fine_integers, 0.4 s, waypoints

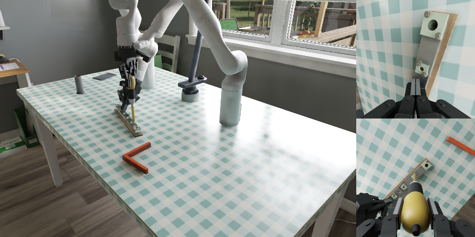R 432 93 989, 2 2 -100, 85 53 2, 36. L 396 -48 815, 50 0 -87, -87 0 -50, 0. Camera 981 1032 1339, -59 -68 -44, -76 65 -1
43188,9253,98890,15185,27426,360,3629,39568,-4800,81520,-19282,19266,-5192,0

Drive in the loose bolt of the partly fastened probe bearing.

43121,9161,99091,15230,27491,189,2647,39698,-4790,80522,-19260,19292,-5164,3
